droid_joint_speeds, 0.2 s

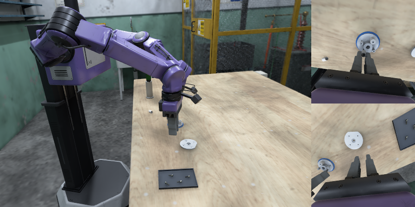R joints 117 38 36 86 -45 -67 -128, 566 -291 75, 3 -1 -100, -6 -100 0, 20. L joints 89 -17 59 37 -24 -91 -86, 518 -112 42, -23 -9 -97, 35 -94 0, 13. Torso joints 702. Camera 683 -969 469, -24 89 -38, 97 24 -5

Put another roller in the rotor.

[0.00, 0.00, 0.00, 0.00, 0.00, 0.00, 0.00, 0.78, 0.04, 0.04, -0.01, 0.12, -0.02, 0.06, 0.03, 0.91, 0.000]
